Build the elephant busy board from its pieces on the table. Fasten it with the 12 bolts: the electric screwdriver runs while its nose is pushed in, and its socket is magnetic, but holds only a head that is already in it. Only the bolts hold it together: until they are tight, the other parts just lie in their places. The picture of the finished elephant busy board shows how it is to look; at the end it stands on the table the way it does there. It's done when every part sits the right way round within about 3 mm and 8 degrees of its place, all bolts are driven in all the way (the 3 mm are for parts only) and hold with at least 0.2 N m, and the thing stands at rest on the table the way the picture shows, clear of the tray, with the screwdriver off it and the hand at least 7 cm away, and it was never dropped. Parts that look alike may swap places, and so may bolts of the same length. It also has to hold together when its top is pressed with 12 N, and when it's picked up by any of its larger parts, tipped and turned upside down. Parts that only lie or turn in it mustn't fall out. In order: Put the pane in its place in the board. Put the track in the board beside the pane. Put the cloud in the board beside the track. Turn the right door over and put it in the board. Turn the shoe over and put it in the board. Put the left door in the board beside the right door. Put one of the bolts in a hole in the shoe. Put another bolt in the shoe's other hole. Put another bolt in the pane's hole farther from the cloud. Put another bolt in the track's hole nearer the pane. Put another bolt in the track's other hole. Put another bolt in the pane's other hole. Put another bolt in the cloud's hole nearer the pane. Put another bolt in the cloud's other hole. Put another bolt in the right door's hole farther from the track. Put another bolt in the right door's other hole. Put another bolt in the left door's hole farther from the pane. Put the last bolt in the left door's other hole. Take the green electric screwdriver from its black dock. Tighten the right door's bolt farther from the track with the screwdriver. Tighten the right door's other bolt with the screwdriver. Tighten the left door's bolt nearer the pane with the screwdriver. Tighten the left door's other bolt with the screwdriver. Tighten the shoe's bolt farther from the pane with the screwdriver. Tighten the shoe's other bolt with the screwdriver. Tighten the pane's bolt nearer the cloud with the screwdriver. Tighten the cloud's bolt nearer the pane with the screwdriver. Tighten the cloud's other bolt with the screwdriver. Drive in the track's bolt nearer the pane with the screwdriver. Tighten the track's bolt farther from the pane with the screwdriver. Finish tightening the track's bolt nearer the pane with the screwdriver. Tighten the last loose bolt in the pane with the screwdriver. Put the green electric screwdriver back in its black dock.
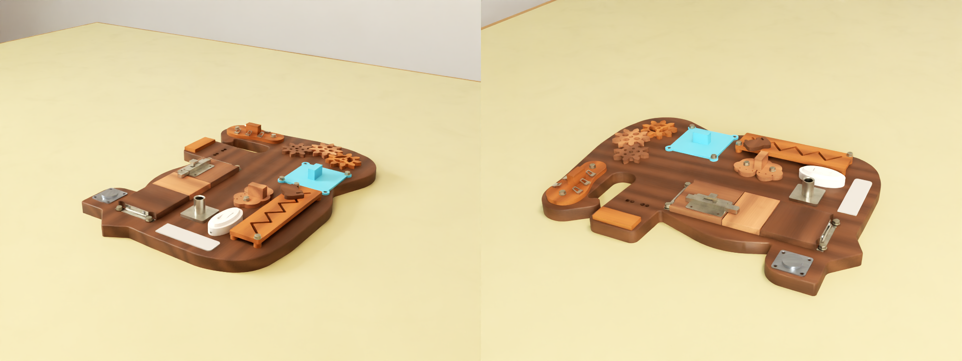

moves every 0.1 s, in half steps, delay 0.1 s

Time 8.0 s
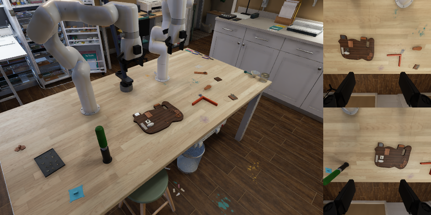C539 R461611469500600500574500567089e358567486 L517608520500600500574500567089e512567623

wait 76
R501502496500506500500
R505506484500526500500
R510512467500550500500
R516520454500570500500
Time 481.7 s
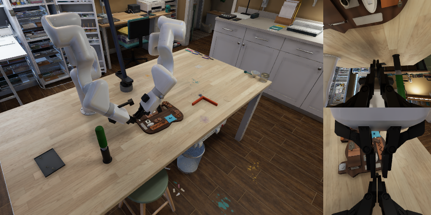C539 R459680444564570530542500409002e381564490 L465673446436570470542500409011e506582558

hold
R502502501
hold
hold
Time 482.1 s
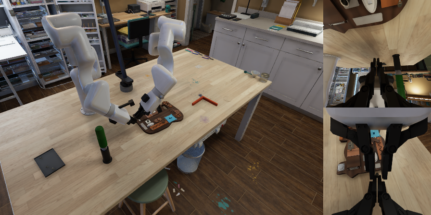C539 R460681444564571530542500409002e382564490 L465673446436570470542500409011e506582558

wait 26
L496504499
L491508498
L490510500
L493508499
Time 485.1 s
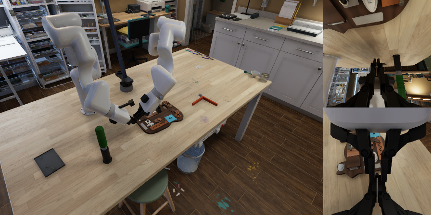C539 R460681444564571530542500409002e382564490 L464674446435570470542500409011e506582557

hold
L497504500
L498500499
L498502499
hold
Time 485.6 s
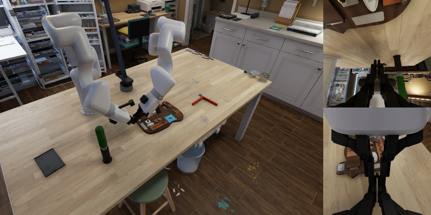C539 R460681444564571530542500409002e382564490 L463675446435570470542500409011e505583556

hold
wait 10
L500500500500500500489
hold
hold
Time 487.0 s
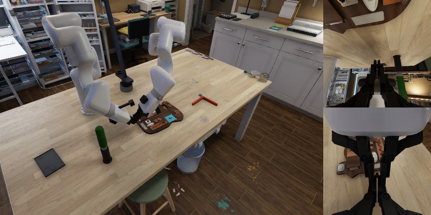C539 R460681444564571530542500409002e382564490 L463675446436570470542500409011e505583556

hold
hold
hold
hold
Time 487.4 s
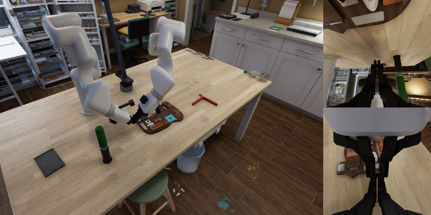C539 R460681444564571530542500409002e382564490 L463675446436570470542500409006e505583556

hold
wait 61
R500500500500500500514
R500500500500500500503
hold
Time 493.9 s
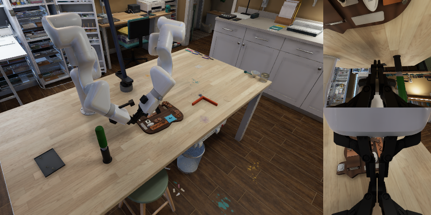C539 R460681444564571530542500409007e382564490 L463675446436570470542500409006e505583556

hold
hold
hold
R495498496
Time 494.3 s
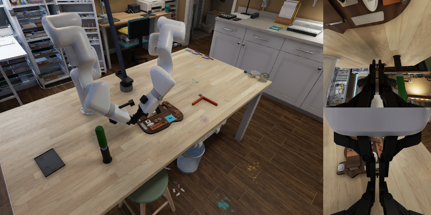C539 R459681444564571530542500409008e382564490 L463675446436570470542500409006e505583556

R479484488
R461470479499502502500 L502498504501500498500
R444456471498506503500 L511492519504500495500
R432452469495508506500 L513490538505500491500
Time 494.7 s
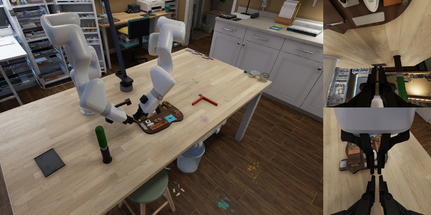C539 R453676441564571528540500409008e377564495 L464674447436572471542501409006e505582558

R417452460494518511500 L500512558509500482500
R408458455497526513500 L479540575514500473500
R402472453502538517500 L467556581518500468500
R403482449508548519500 L475556577515498468500
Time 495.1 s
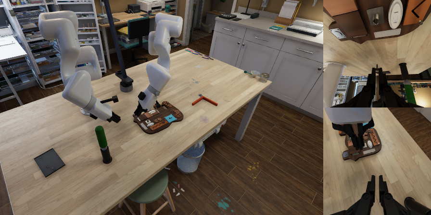C539 R435667432562577515523500403008e369566509 L462680461449583477542501409006e500576564

R397492444517560521500 L476556573512498472500
R399498441522568520500e524502519 L477552558509498476500
R399502443529578518500 L488540531504498485500
R397506449533586516500 L495534516503500492500
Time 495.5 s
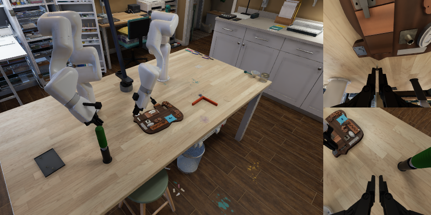C539 R411666419553585498467518407008e372567515 L458691473464592482544500410006e494575566

R401512460536588513500 L502524504
R405518466537592511500 L500514500
R411522468537594509500 L498506499
R417522470538594507500 L498504499
